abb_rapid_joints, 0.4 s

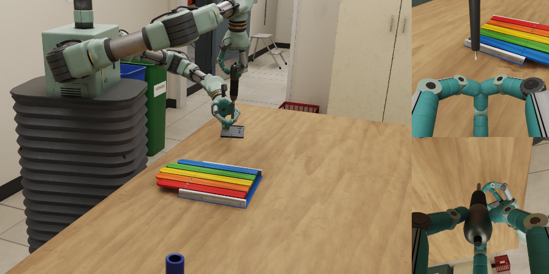R joints 109 6 -88 67 -104 111 82, 536 53 1084, -2 20 -98, -57 80 18, 28, tips 0 -25 144, 18 10 143, -18 10 143. L joints 58 55 -78 103 -62 29 -133, 520 114 868, 31 -87 -38, -77 -46 43, 0, tips 0 7 133, 5 -4 133, -6 -3 133. Torso joints 314. Base. Camera 621 -1565 1421, -10 94 -34, 99 12 2
T_ROB_R: MoveAbsJ [108.8,6.1,-87.7,67.2,-104.2,111.2,82.3], vmax, fine, tool0;
T_ROB_R: g_MoveTo 28.3;
T_ROB_R: Set_thumb [0.0,-25.2,144.1];
T_ROB_R: Set_index [18.3,9.8,143.3];
T_ROB_R: Set_middle [-17.9,10.2,143.2];
T_ROB_L: MoveAbsJ [57.8,55.4,-77.6,103.5,-62.1,28.9,-132.5], vmax, fine, tool0;
T_ROB_L: g_MoveTo 0.0;
T_ROB_L: Set_thumb [0.0,7.3,132.7];
T_ROB_L: Set_index [5.1,-4.2,132.7];
T_ROB_L: Set_middle [-6.4,-3.0,133.0];
Set_torso [313.6];
Set_base [0.0,0.0,0.0];

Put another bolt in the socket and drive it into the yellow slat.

T_ROB_R: MoveAbsJ [109.4,18.7,-88.3,83.9,-102.9,110.3,67.3], vmax, fine, tool0;
T_ROB_R: g_MoveTo 13.3;
T_ROB_R: Set_thumb [-1.0,-9.2,137.2];
T_ROB_R: Set_index [5.4,2.7,136.3];
T_ROB_R: Set_middle [-1.2,-2.3,133.0];
T_ROB_L: MoveAbsJ [72.7,50.9,-92.0,105.0,-62.3,31.3,-99.8], vmax, fine, tool0;
T_ROB_L: g_MoveTo 24.7;
T_ROB_L: Set_thumb [0.0,19.9,132.6];
T_ROB_L: Set_index [17.4,-10.0,132.4];
T_ROB_L: Set_middle [-17.7,-10.0,132.7];
Set_torso [314.6];
Set_base [0.1,-0.2,0.0];
